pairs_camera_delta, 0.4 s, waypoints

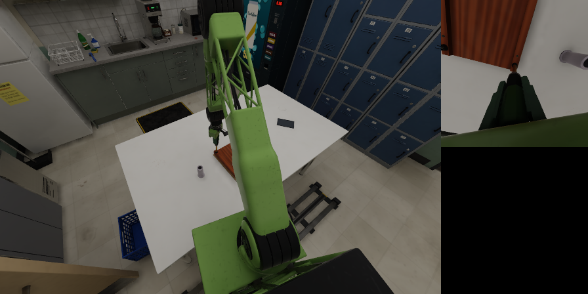R -28 -35 1076, 1 64 77, -41 70 -58, 27. Base. Head -19 50. Camera 964, 0 -64 -77

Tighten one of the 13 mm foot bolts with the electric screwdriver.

position x=-2 y=+2 z=+2 rotation rx=-0.2 ry=-0.2 rz=+0.2 grip=-27 | base forward=+0 left=+0 turn_left=+0.0 | head pan=+0.1 tilt=+0.0
